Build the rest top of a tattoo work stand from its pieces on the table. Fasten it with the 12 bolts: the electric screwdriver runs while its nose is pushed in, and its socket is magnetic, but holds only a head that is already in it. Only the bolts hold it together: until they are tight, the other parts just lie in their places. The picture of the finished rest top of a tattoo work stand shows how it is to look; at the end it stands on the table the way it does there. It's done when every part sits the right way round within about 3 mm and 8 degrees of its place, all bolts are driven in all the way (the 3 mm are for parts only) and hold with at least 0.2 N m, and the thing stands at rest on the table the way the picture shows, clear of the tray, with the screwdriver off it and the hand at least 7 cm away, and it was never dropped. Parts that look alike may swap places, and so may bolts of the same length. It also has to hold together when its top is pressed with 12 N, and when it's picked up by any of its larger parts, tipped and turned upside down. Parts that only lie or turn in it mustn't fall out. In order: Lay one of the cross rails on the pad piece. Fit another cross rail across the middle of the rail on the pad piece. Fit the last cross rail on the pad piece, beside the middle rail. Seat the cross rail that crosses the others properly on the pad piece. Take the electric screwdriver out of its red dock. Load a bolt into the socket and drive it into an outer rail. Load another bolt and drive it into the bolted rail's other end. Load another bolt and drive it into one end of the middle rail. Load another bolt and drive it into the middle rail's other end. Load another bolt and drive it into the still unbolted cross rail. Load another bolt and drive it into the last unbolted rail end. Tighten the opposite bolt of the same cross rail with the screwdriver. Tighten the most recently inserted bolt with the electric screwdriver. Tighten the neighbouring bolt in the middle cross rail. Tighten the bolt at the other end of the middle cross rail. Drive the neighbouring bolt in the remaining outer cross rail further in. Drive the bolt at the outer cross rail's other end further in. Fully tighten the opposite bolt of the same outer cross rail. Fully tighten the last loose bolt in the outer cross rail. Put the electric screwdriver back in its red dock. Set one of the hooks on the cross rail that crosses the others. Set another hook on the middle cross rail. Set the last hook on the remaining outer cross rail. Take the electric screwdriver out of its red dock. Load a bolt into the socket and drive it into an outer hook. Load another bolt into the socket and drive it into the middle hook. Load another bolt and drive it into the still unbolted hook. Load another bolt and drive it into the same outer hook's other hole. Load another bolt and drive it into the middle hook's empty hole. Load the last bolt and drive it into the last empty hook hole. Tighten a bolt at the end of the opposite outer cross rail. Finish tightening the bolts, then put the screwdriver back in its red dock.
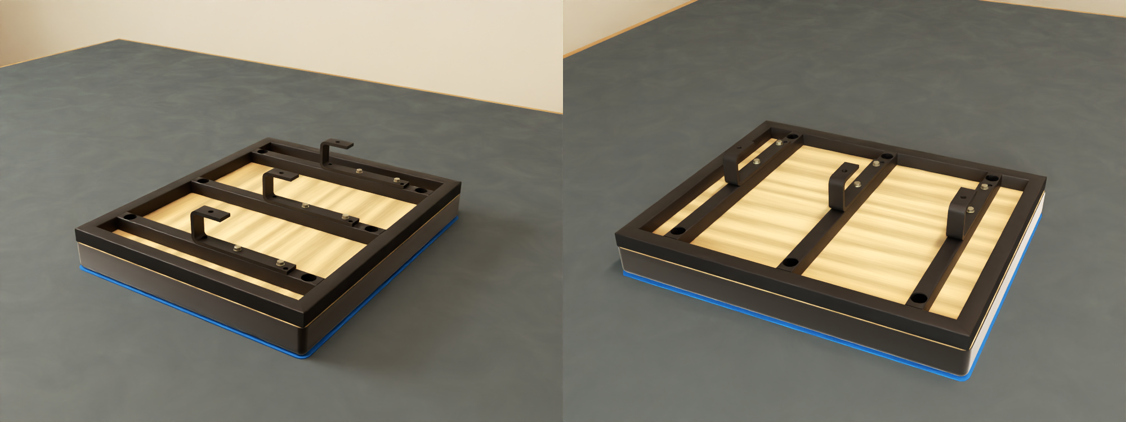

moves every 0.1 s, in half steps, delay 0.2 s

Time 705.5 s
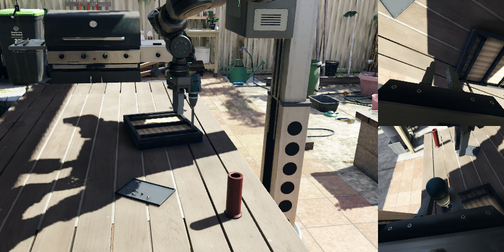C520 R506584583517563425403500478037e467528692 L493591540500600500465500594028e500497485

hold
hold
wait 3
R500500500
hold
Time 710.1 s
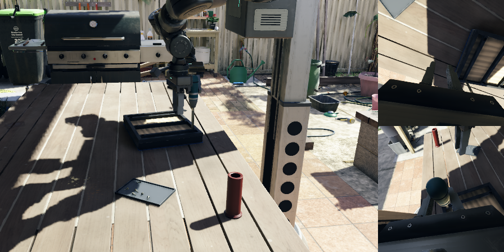C520 R506585584517563424403500478037e467529693 L493591540500600500465500594028e500497485

hold
hold
hold
hold
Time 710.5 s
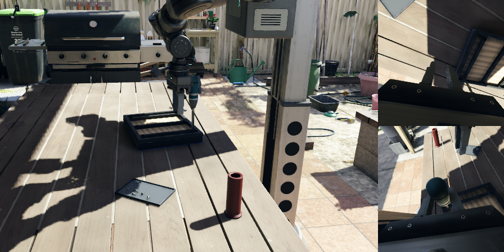C520 R506586584517563424403500477037e468530693 L493591540500600500465500594028e500497485

hold
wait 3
R500500502
R500498502
hold
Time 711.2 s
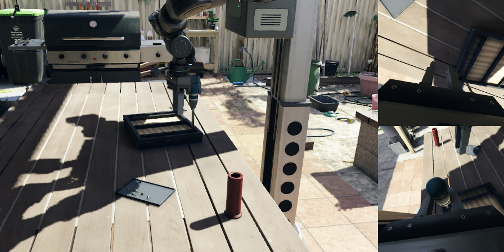C520 R506586584517563424403500478037e468530693 L493591540500600500465500594028e500497485

hold
hold
hold
hold
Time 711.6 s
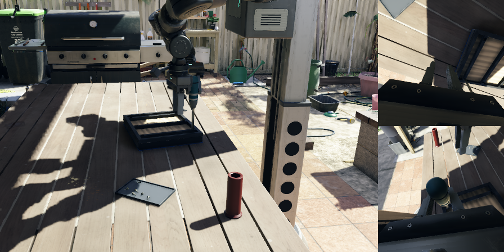C520 R506586584517563424403500478037e468530693 L493591540500600500465500594028e500497485

hold
hold
hold
hold
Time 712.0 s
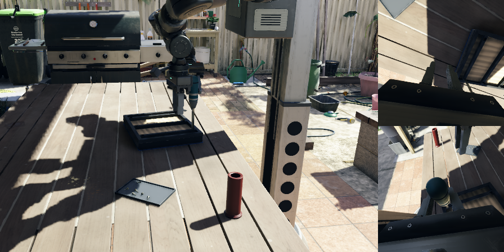C520 R506586584517563424403500478037e468530693 L493591540500600500465500594028e500497485

R500498500500498500500
R500494500500490500500
R500492502500486500500
hold
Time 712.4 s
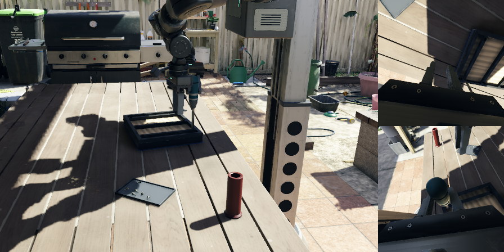C520 R506586584519563425403500475037e467529693 L493591540500600500465500594028e500497485

R500496502500496502500
R502498500
hold
hold
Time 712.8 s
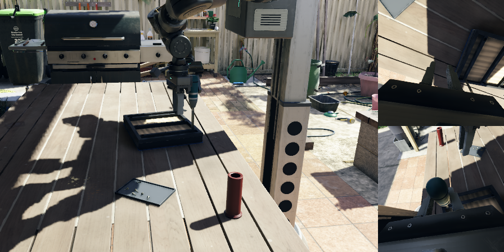C520 R506585584522563426404500471037e466527692 L493591540500600500465500594028e500497485

R500502500
R500514500
R500518502500502500500
R500502502
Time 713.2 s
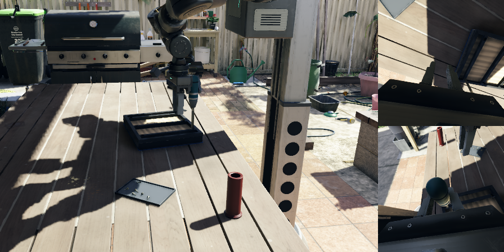C520 R506586584523563426404500471037e467528692 L493591540500600500465500594028e500497485

R500488502
R500488500500502500500
hold
R500494500500502500500
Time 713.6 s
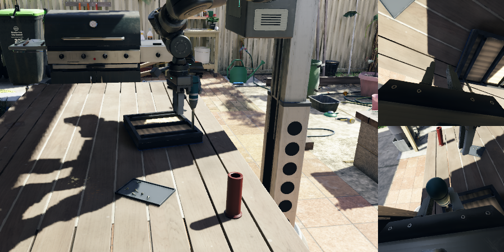C520 R506585584522563425404500472037e467528693 L493591540500600500465500594028e500497485

hold
hold
hold
hold
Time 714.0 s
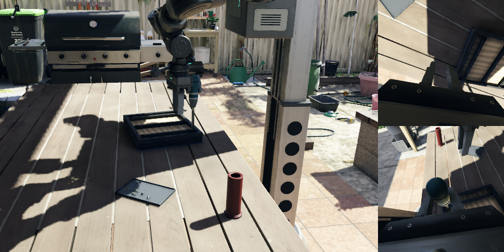C520 R506585584521563425404500473037e467528693 L493591540500600500465500594028e500497485

R500502502
R500514502
R500520502500502500500
R500502500
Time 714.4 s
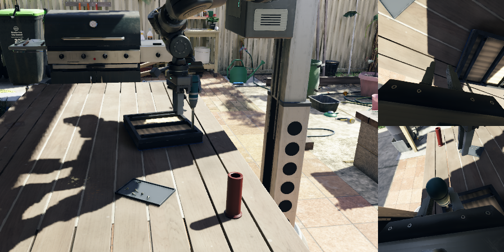C520 R506585584521563425404500473037e467528693 L493591540500600500465500594028e500497485

R498488500
R498488500500502500500
hold
hold
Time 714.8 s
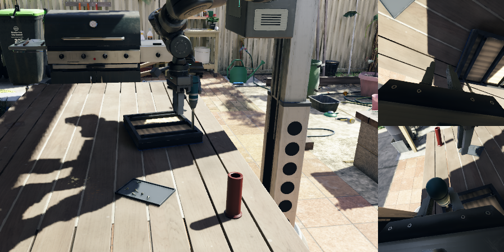C520 R506585584520563425403500474037e467529693 L493592540500600500465500594028e500497485

hold
hold
hold
hold
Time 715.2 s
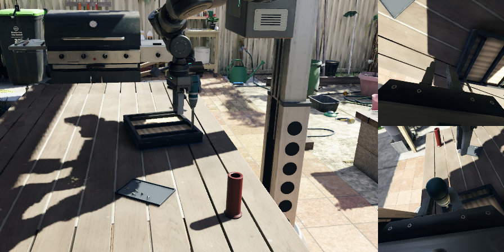C520 R506585584520563425403500475037e467529693 L493591540500600500465500594028e500497485

R500502500
R502514500500502500500
R502518502
R502506502500502500500
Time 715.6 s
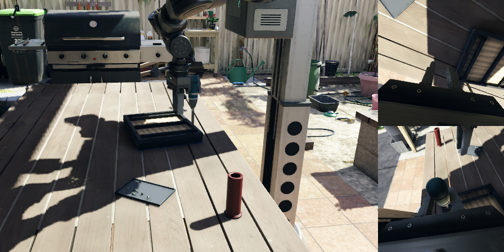C520 R506586584520563425403500475037e467529693 L493591540500600500465500594028e500497485

R500488500500502500500
R498488500
R500492500500502500500
R500494500
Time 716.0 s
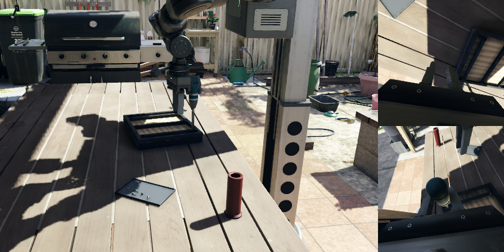C520 R506586584518563425403500476037e468530693 L493592540500600500465500594028e500497485

hold
hold
hold
hold
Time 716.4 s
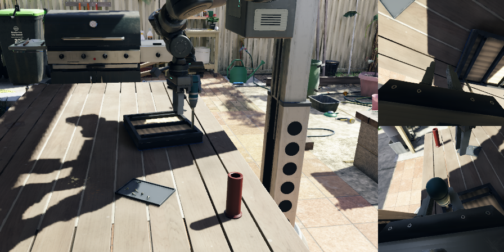C520 R506585584518563424403500477037e468530693 L493591540500600500465500594028e500497485

R500502502
R500514502500502500500
R500518502
R500502502
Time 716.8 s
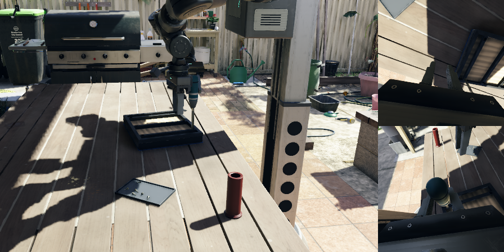C520 R506586584518563424403500477037e468530693 L493591540500600500465500594028e500497485

R498488500500502500500
R498488500
R500492500500502500500
hold
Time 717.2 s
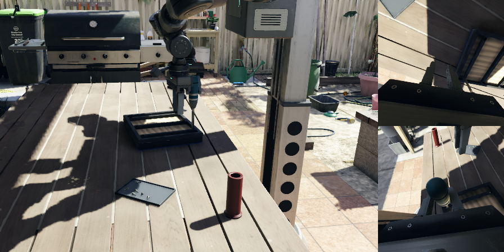C520 R506586584517563424402500478037e468530693 L493592540500600500465500594028e500497485

R502498502
hold
hold
hold
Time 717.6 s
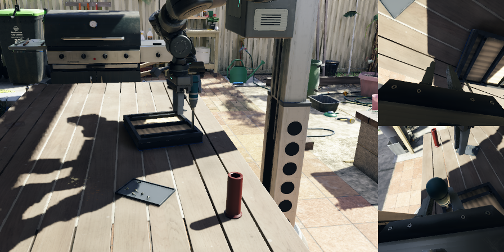C520 R506585584516563424402500479037e468530694 L493591540500600500465500594028e500497485

R500500500e498496496
R500512500500502500500
R500520500
R500504500
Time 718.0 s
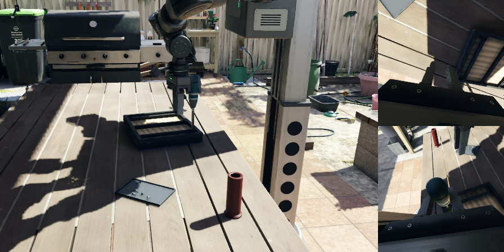C520 R506585584517563424402500479037e468530693 L493591540500600500465500594028e500497485

R500488502500502502500
R500488500
R500492500500504500500
hold
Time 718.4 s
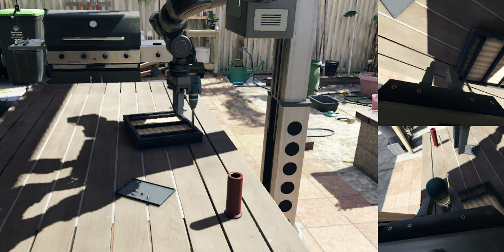C520 R506586584515563424402500480037e468531693 L493592540500600500465500594028e500497485

hold
hold
hold
hold
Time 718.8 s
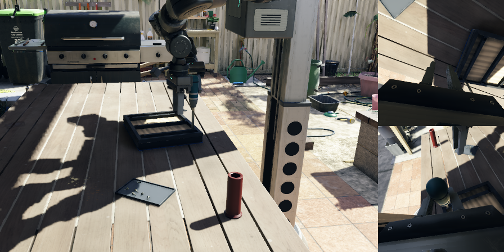C520 R506585584514563424402500481037e468531693 L493591540500600500465500594028e500497485

R500500500
R500512502
R500520502
R500506502
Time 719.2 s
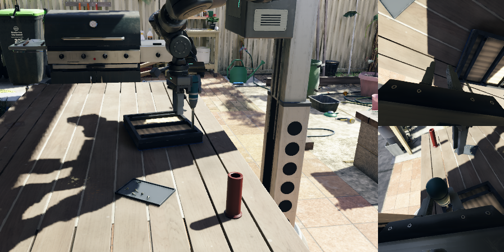C520 R506585584514563424402500481037e468531693 L493591540500600500465500594028e500497485

R500490500500502500500
R500488500
R500492500500504500500
hold
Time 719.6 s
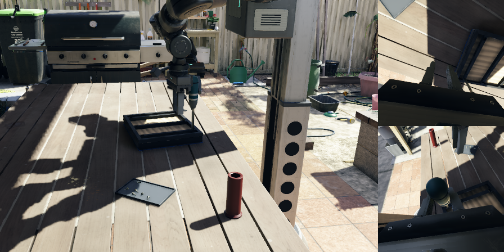C520 R506586584514563424402500482037e468531694 L493592540500600500465500594028e500497485

hold
hold
hold
hold
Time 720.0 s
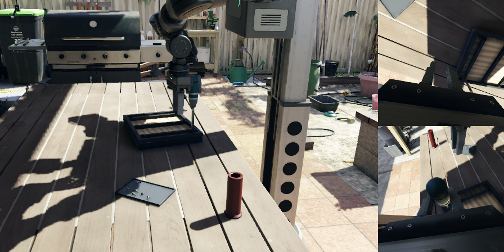C520 R506585584513563423401500483037e469531694 L493591540500600500465500594028e500497485

R500500500
R502510500
R502520500
R500508500500502500500
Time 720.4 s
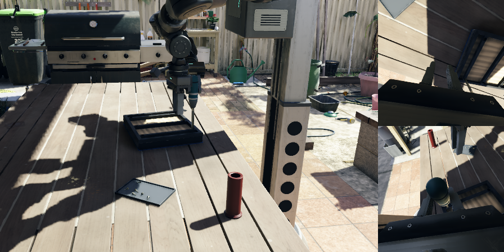C520 R506585584513563423401500483037e469531694 L493591540500600500465500594028e500497485

R498490500
R498486500500502500500
hold
hold
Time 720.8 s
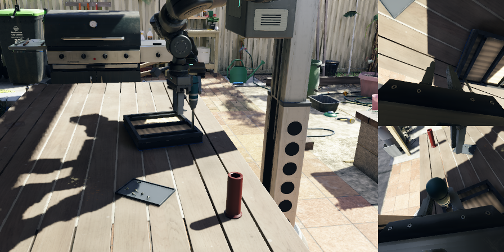C520 R506586584512563423401500484037e469532694 L493592540500600500465500594028e500497485

hold
hold
hold
hold
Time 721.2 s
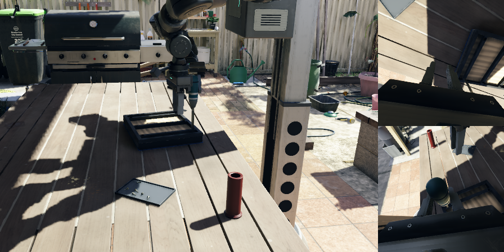C520 R506585584512563423401500485037e469532694 L493591540500600500465500594028e500497485

hold
R502498502500488500500
R504498502500474500500e483468491
R502498502500474500500
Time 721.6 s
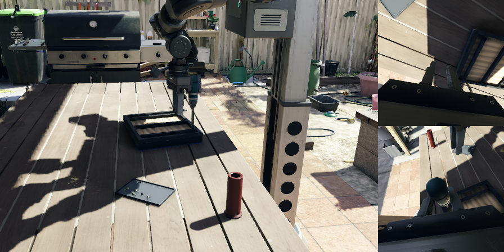C520 R506585584514563424402500482037e468531694 L493591540500600500465500594028e500497485

hold
R500498500
hold
hold
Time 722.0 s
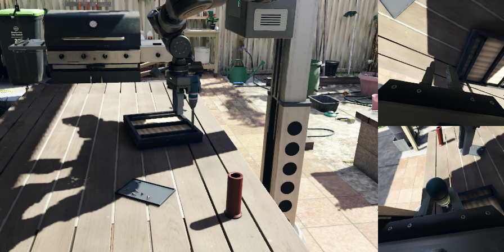C520 R506585584522563426404500471037e466527692 L493592540500600500465500594028e500497485

hold
R500510500
R500522500498502500500
R500512502
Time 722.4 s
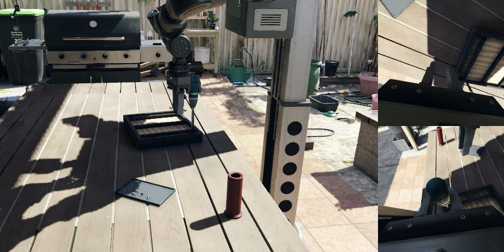C520 R506585584522563426404500471037e466527692 L493591540500600500465500594028e500497485

R500492502500502500500
R500498498500500500500
hold
hold
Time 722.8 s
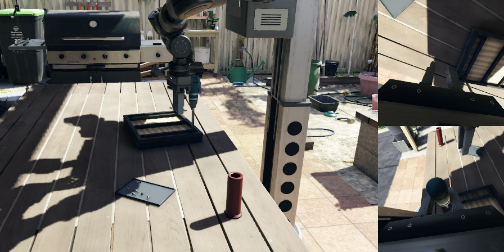C520 R506586584522563425404500472037e467528693 L493591540500600500465500594028e500497485

R500502500
hold
hold
hold
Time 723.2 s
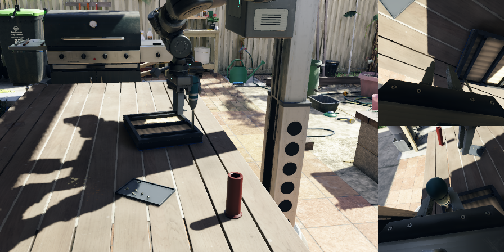C520 R506586584522563425404500472037e467528692 L493591540500600500465500594028e500497485

R500500500
R500490500500498500500
R500482500
R500484500
hold
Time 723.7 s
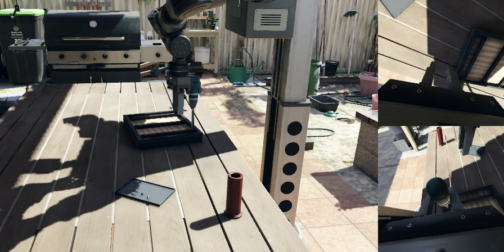C520 R506585584522563426404500471037e467528693 L493591540500600500465500594028e500497485

hold
hold
hold
hold
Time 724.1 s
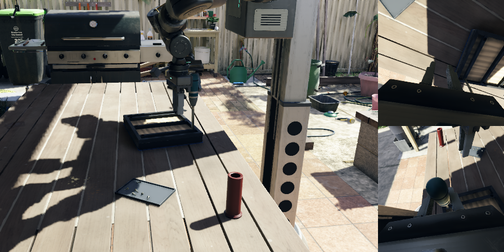C520 R506584584523563426404500471037e466527692 L493591540500600500465500594028e500497485

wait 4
R500494500
R500488500
R492478497500502500500
R481472493500508500500
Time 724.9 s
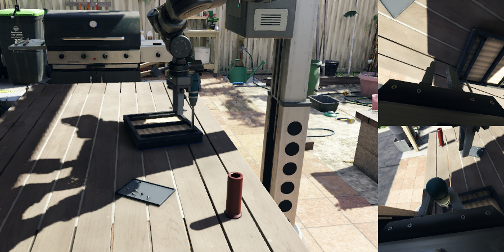C520 R506583584523563426404500471037e466526692 L493591540500600500465500594028e500497485

R457472485502518502500
R434480476502528502500
R411488466502536502500
R399496463502542500500e494488474
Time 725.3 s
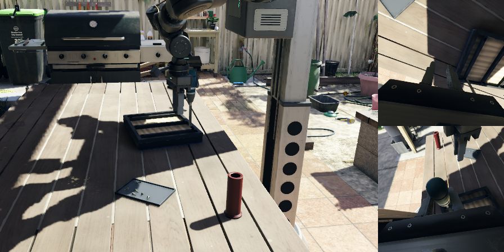C520 R500579582516564425402500479037e464522691 L493591540500600500465500594028e500497485

R391498459502546500500
R393498459500546502500
R393498461498546502500
R397500463496544502500
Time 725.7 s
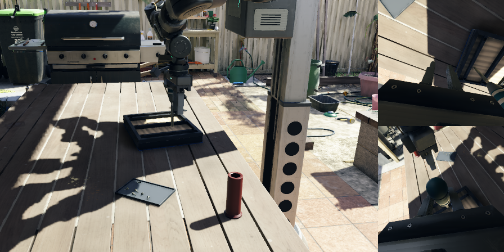C520 R483578575498565424400500503037e463521687 L493591540500600500465500594028e500497485

R408504470496538502500
R430508479496530502500
R459510489496520500500
R482512495498510500500
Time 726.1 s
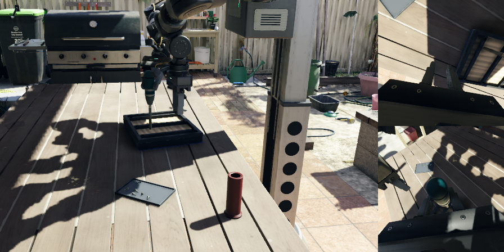C520 R461579567473564428406499534037e464523679 L493591540500600500465500594028e500497485

R496508500
hold
hold
hold
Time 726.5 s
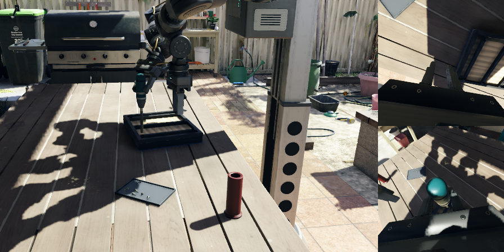C520 R457581566469563429408500540037e465525678 L493591540500600500465500594028e500497485

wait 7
R502502500
R502508500502500500500
R502510500
R502508502
R502508502
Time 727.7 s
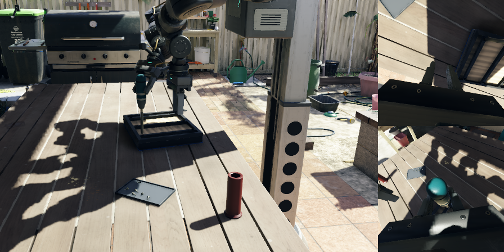C520 R457582566469563429408499540037e465526677 L493591540500600500465500594028e500497485

R502508502
hold
hold
R500504500
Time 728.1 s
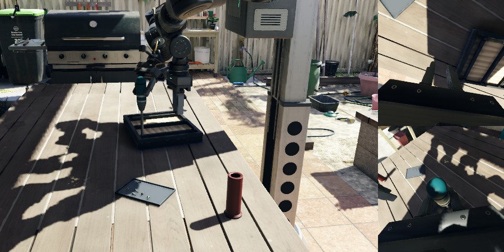C520 R458583566468563429408499540037e466527677 L493591540500600500465500594028e500497485

hold
hold
hold
hold
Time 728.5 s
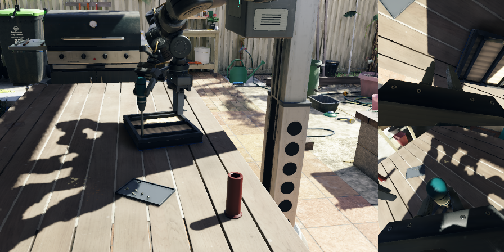C520 R458584566469563429408499540037e466527678 L493591540500600500465500594028e500497485

hold
R500502500
R500500498
R498500500
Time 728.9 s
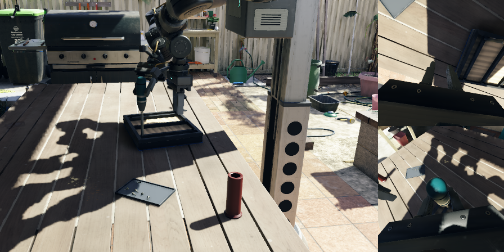C520 R458584566468563429408499540037e466527677 L493591540500600500465500594028e500497485

hold
R500502504
R502500504
R502500502
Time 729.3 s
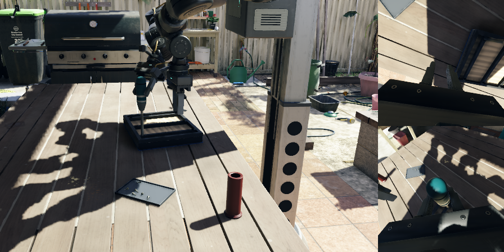C520 R457583566469563429408499540037e466526678 L493591540500600500465500594028e500497485

R502500498
R502498496
R502498500
hold
